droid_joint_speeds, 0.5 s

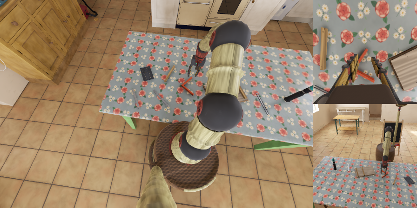R joints 32 19 46 73 -1 42 0, 546 -320 854, 0 -1 -100, -52 -86 1, 45. Torso joints 209. Base. Camera 34 168 1677, 38 -13 -92, -31 -95 0

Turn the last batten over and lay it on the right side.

[-0.35, 0.14, -0.08, -0.13, 0.01, 0.08, 0.64, 0.66, 0.000, 0.000, 0.000, 0.000]
